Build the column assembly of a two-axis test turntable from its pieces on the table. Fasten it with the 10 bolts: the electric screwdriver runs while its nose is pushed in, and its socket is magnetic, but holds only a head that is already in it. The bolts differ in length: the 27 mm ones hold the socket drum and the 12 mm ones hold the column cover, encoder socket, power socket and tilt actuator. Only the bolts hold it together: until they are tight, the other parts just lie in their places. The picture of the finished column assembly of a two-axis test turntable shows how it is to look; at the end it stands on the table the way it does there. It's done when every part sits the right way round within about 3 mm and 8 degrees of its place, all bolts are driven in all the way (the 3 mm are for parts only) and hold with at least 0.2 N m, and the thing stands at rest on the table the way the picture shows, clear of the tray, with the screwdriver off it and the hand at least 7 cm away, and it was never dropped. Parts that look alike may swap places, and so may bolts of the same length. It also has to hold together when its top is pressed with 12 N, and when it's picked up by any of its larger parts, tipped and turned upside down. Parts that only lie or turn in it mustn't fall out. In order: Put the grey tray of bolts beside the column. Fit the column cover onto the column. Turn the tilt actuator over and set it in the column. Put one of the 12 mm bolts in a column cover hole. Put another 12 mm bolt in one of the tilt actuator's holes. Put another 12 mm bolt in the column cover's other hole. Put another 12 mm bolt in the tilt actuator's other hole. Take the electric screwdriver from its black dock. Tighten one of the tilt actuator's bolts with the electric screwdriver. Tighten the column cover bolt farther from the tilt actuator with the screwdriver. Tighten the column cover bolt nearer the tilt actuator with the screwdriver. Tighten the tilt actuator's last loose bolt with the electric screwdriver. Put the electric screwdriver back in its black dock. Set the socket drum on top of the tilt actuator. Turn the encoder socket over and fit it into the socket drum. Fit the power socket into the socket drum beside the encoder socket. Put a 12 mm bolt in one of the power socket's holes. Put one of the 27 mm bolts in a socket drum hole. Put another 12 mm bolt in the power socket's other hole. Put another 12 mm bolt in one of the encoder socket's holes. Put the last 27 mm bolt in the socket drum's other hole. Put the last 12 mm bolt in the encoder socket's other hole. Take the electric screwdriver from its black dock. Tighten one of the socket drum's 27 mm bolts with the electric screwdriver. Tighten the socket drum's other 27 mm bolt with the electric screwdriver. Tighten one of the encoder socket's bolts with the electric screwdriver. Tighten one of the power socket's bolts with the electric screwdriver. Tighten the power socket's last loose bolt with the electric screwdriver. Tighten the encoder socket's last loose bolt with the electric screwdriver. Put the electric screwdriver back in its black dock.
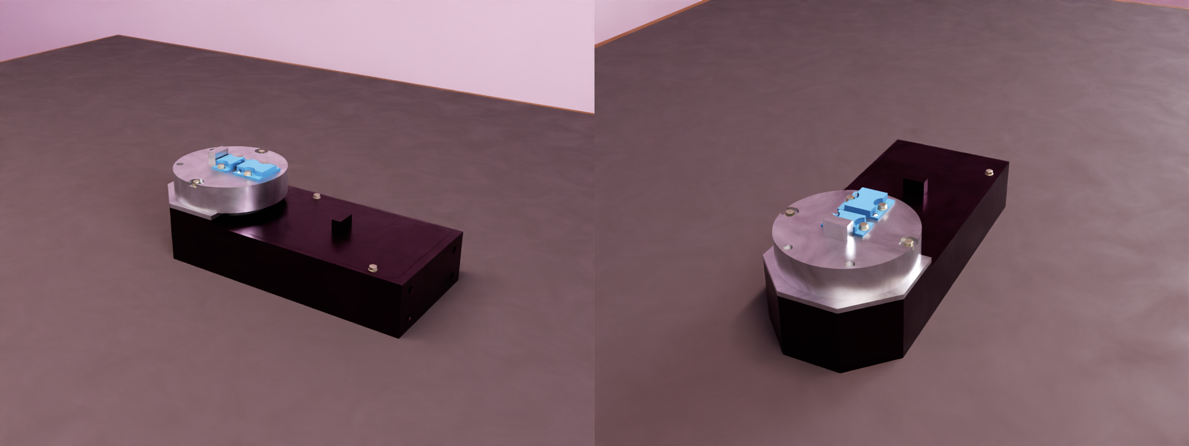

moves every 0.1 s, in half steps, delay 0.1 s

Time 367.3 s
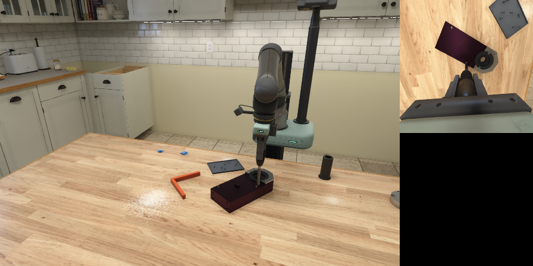C523 R551607459499600501533499594030e576531544

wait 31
R496500506
R496504513
R494504514
R495504512
R497504508
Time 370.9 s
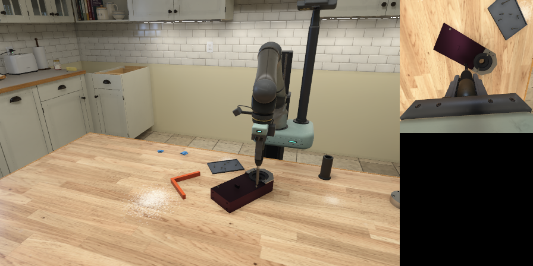C523 R550608461499600501533499594030e575530546

R499506503
R499504498
R498502496
R500498496
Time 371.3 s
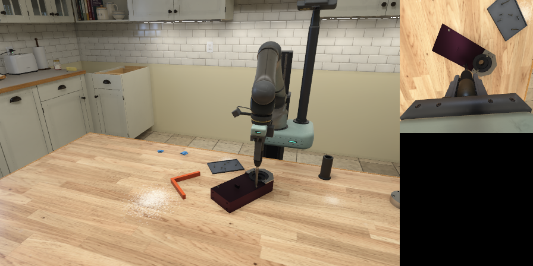C523 R550609461499600501533499594030e575530546

R500498496
R499494498
R501490497
R506488490
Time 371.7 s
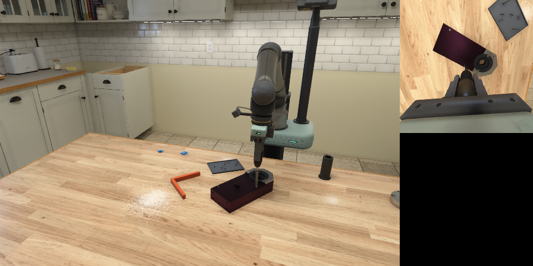C523 R550609461499600501533499594030e575530545

R511490486
R508494489
hold
hold
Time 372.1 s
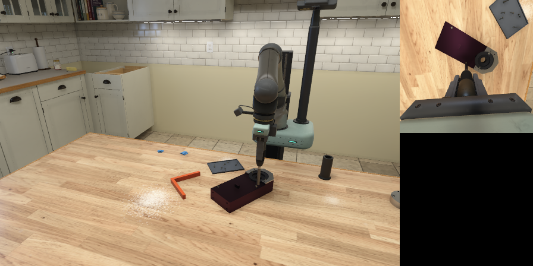C523 R551607458499600501533499594030e576532544

hold
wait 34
R495502503
R489506505
R491506505
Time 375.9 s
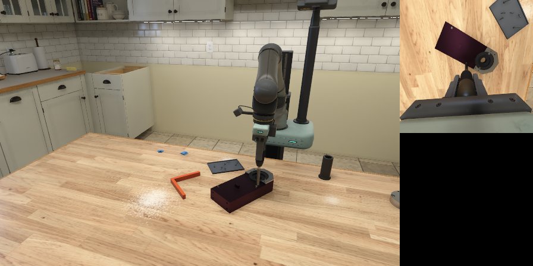C523 R550608459499600501533499594030e575532544

R498504501
hold
R499502498
hold
